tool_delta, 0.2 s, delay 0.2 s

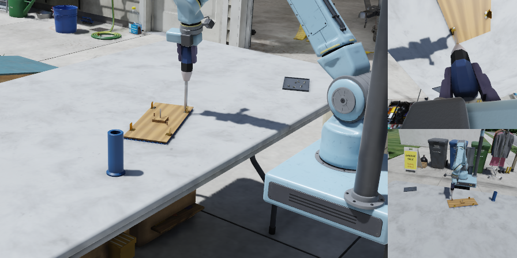R 15 496 1829, 7 98 16, -91 0 41, 33. Base. Camera 680, 1 37 93, 100 -4 0

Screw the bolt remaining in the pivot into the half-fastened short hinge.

R501500503500500500467 B500500500
